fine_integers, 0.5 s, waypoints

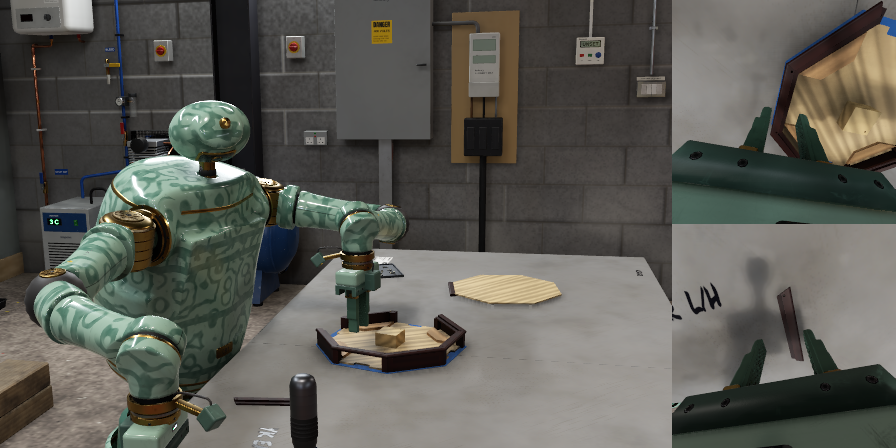R 514 -628 817, -1 0 -100, 33 -94 -1, 51. L 472 45 856, 0 1 -100, 0 100 1, 33. Base. Camera 1180 -1370 1373, -46 87 -19, 88 47 -2
51369,-62781,81692,-30931,-5214,110,5053,47230,4476,85569,73,31399,81,3349,0,0,0

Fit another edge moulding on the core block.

51378,-62964,81187,-30939,-5219,100,4728,47231,4481,85560,71,31396,69,3349,0,5,0
